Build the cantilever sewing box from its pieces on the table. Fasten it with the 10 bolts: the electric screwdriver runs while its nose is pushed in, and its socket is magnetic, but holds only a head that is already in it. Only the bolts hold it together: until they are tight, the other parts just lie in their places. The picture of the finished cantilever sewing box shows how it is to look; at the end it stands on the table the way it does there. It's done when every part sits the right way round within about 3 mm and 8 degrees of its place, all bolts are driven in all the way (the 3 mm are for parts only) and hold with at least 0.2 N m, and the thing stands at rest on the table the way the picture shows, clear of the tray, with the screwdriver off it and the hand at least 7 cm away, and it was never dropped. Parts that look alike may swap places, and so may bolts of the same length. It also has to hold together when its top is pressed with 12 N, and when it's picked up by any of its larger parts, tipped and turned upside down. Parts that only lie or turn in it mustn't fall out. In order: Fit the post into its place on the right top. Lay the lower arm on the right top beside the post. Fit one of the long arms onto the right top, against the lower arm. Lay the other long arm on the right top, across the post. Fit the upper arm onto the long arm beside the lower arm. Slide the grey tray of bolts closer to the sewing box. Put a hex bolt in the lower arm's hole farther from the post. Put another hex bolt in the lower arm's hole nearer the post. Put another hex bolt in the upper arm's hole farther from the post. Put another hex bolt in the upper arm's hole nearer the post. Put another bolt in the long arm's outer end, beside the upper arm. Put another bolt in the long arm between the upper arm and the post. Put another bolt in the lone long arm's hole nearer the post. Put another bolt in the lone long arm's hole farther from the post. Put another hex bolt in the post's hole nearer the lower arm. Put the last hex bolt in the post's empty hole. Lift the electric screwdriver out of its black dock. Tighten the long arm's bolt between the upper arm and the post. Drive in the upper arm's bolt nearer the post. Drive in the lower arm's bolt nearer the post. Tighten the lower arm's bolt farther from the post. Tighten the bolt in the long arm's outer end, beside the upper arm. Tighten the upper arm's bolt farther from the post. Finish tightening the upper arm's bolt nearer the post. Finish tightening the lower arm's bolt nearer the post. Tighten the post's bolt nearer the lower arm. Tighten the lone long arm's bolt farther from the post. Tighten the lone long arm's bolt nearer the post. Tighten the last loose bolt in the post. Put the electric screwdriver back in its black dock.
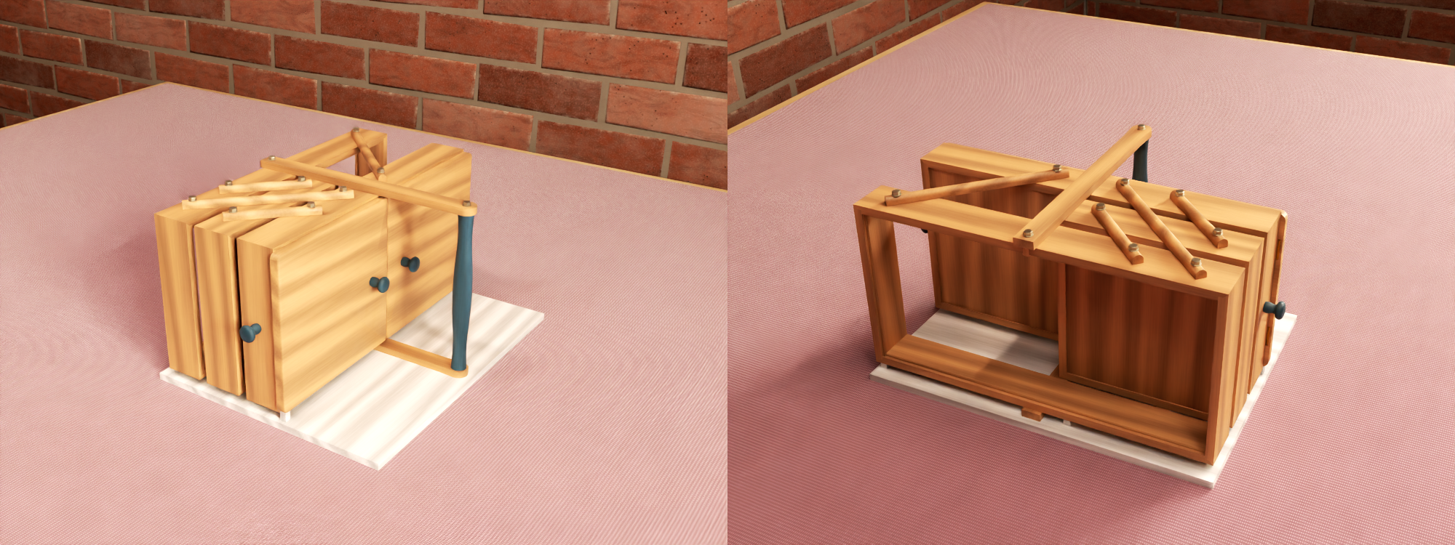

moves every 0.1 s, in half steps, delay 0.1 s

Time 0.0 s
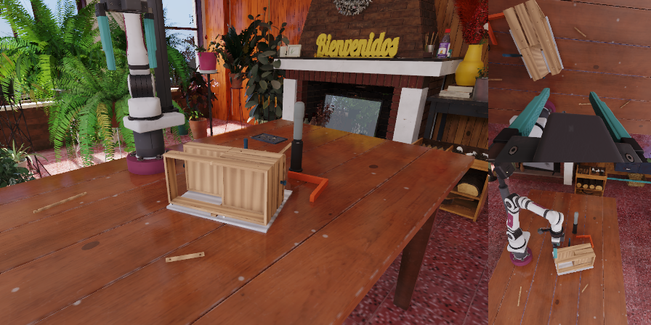C521 R441508415500600500428501431080

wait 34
R502500504
R518504522500490500500
R536512541500478500500
R550522561500470500500
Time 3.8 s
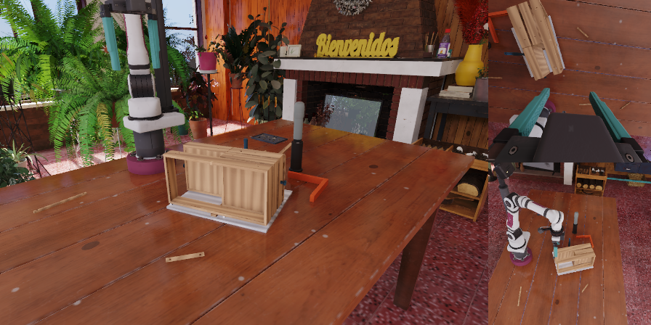C521 R444509418500600500431500427080

R560532573500468500466
R561538578501466498500
R561542578503464499500
R562542577503464499500
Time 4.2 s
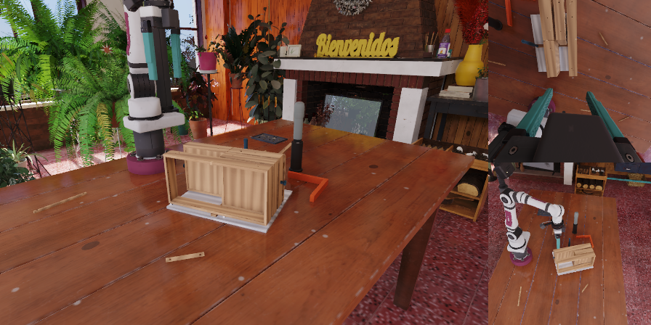C521 R457517435500600500453499412053

R565544576503464499500
R564544578501464498500
R563544579502464497500
R564544578502464497500
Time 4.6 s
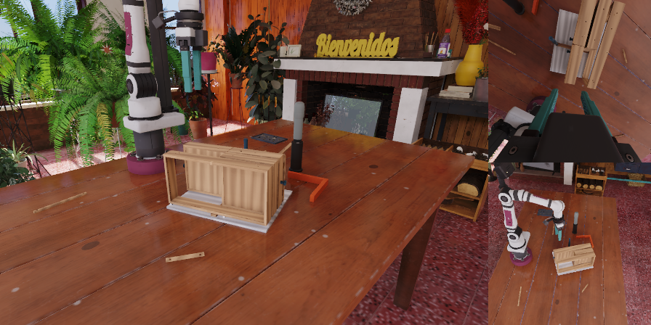C521 R469525449499600499475499403046

R564546578503464499500
R563546575503466499500
R563546575504466498500
R562546577502464497500
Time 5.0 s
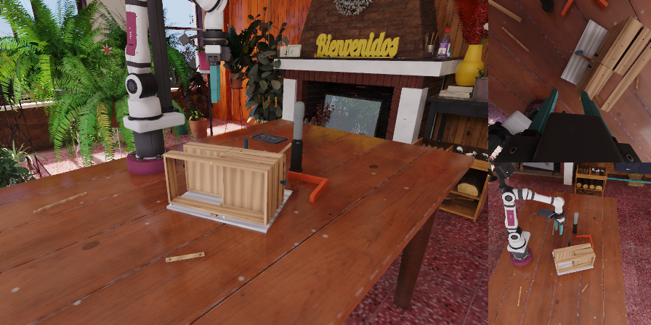C521 R481535464498600499500499400046

R562546577502464497500
R563546575504466498500
R563548575504466498500
R563550575502464497500
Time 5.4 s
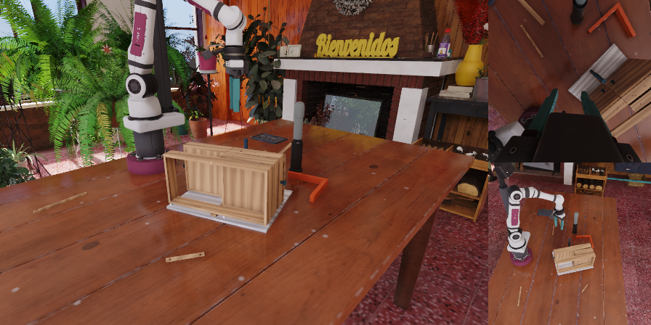C521 R494544480499600500525500403046

R564550573502464497500
R564548573502466497500
R563550575503466499500
R563550575503466499500
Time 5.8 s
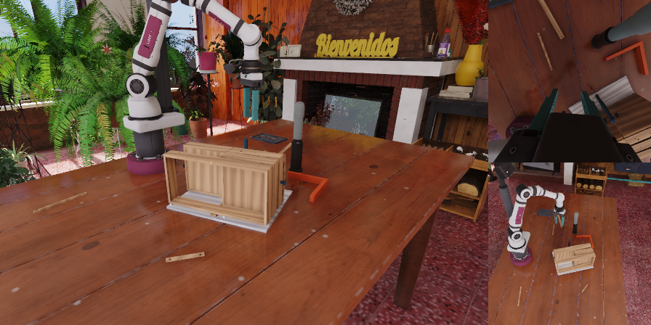C521 R508556497498600499551500414046

R564550573502466497500
R562552572502466497500
R562552572502466497500
R562552572502466497500
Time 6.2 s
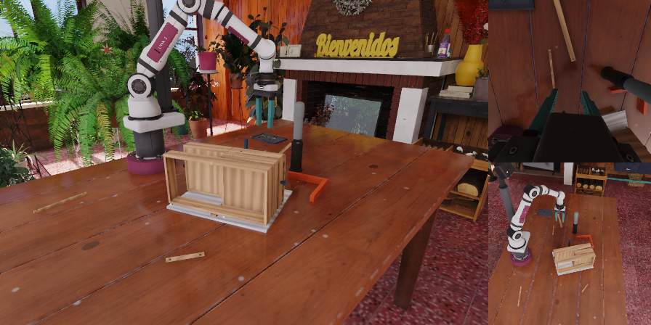C521 R519565510498600499568500427046

R562554572504466498500
R562556572504466498500
R560556573502466497500
R551554564502472497500
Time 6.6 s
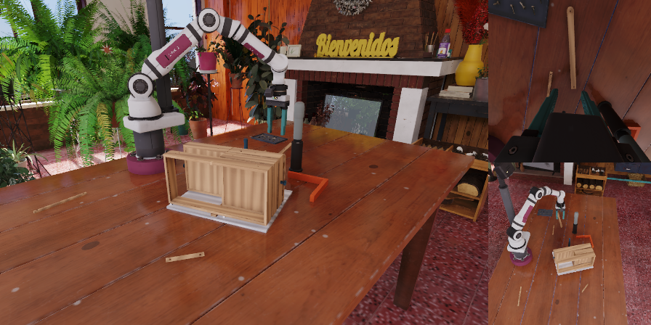C521 R532576525498600499584501446046

R541550549502478497500
R525534528502486497500
hold
hold
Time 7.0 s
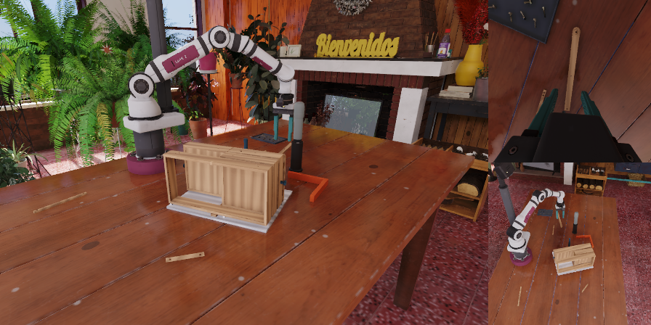C521 R538585534499600499591500458046

hold
hold
R502500501
hold
R500500500
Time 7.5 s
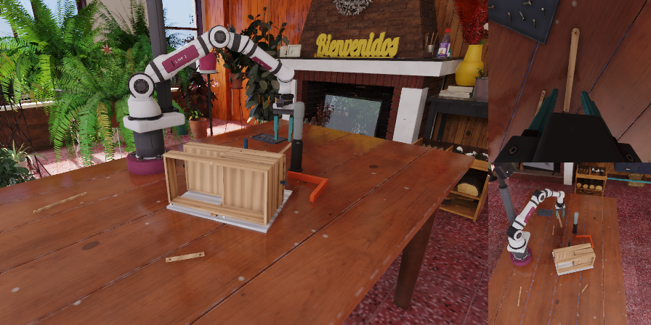C521 R539585534500600500591500458046

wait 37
R499502502500500500460
R489512507500502500460
R480524514500504500460
R483534513500504500465
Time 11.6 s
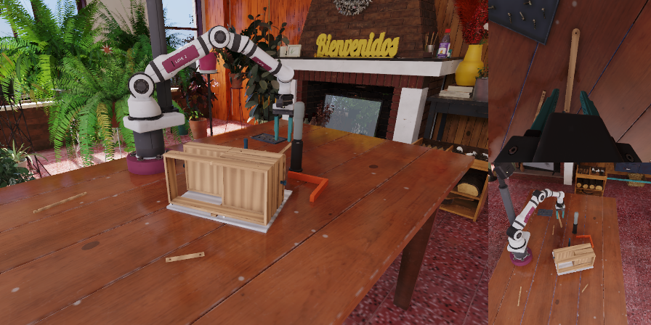C521 R537586535500600500590500457028

R492538507
R496532502
R499526502
R500522500
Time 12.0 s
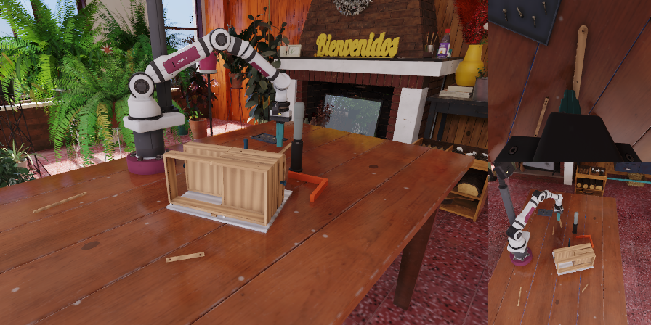C521 R535593536500600500590500456000

R500518500
R500510500
R496504502
R473500515
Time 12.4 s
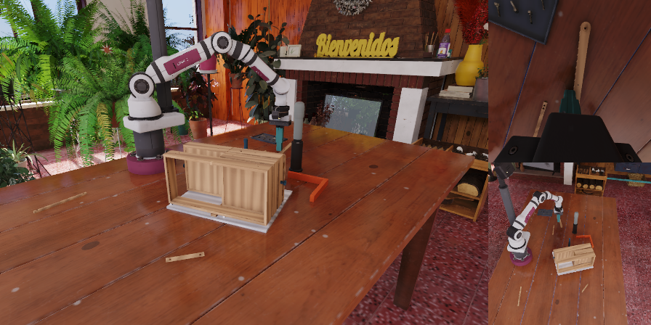C521 R535596536500600500590500456000

R448498526
R459484520
R484468507501500503540
R505470498507500508500
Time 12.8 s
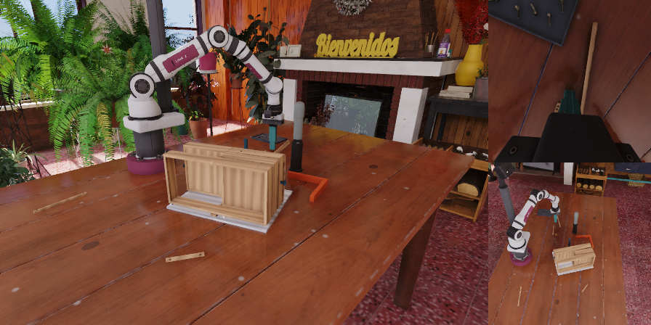C521 R528595540501600500590499456000

R516482493513500514500
R522490490515502518500
R525488489518502522500
R525488489519502523500
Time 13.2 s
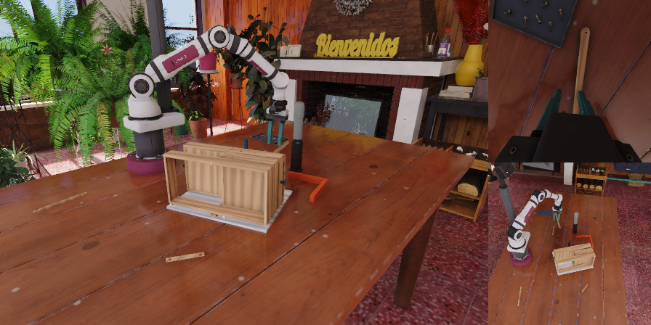C521 R531591539492599507589510455039

R525486489520502521500
R524488491518502517500
R520490493515502513500
R512494495509500508500
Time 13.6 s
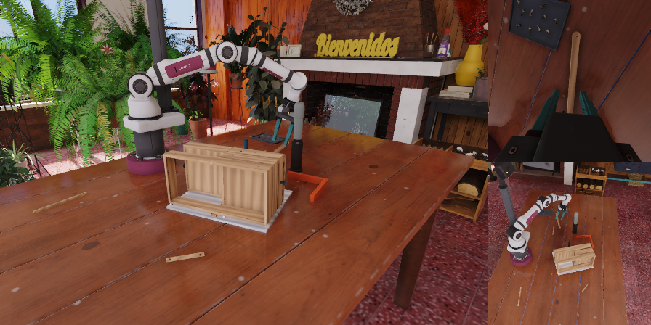C521 R536587537477595520585529457040

hold
hold
hold
hold
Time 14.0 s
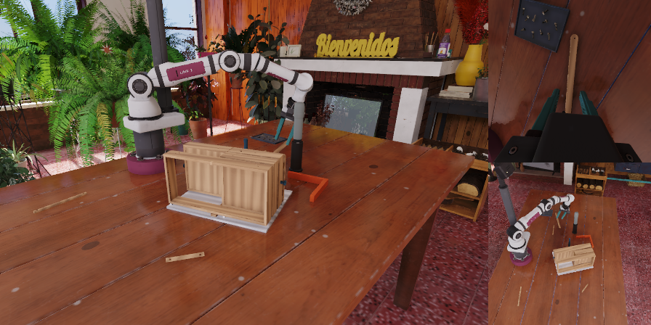C521 R538587536474594524584534458040

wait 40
R497506501498500503480
R490520501492496507500
R485532503487492506500
R487534502488492505500
